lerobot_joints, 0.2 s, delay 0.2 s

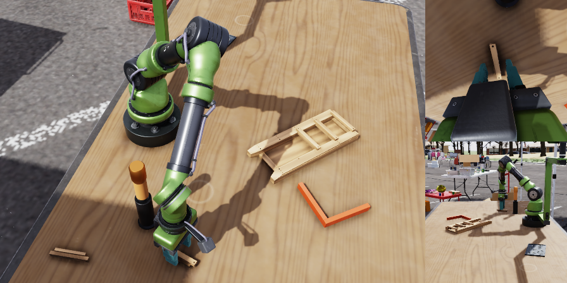R joints 28 45 -48 101 24 62 87, 201 -385 35, 0 0 -100, 28 96 0, 42. Camera 374 -795 888, -16 65 -74, 97 24 1
{"j1.pos": 27.6, "j2.pos": 44.8, "j3.pos": -47.7, "j4.pos": 101.2, "j5.pos": 24.2, "j6.pos": 62.0, "j7.pos": 86.6, "grip.pos": 45}

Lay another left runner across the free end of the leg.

{"j1.pos": 28.3, "j2.pos": 46.0, "j3.pos": -47.0, "j4.pos": 101.1, "j5.pos": 25.6, "j6.pos": 60.9, "j7.pos": 86.6, "grip.pos": 45}
